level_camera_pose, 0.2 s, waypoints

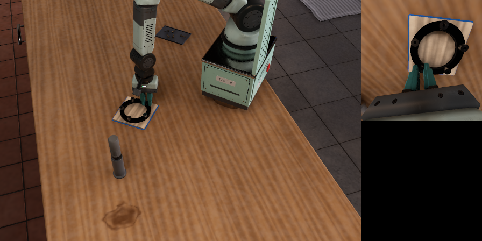R -131 1134 1102, 1 100 0, -100 1 9, 15. Camera 1928, 0 75 66, 100 0 0
R467783525501600500400501509015

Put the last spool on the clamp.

R467784525501600500400501509030
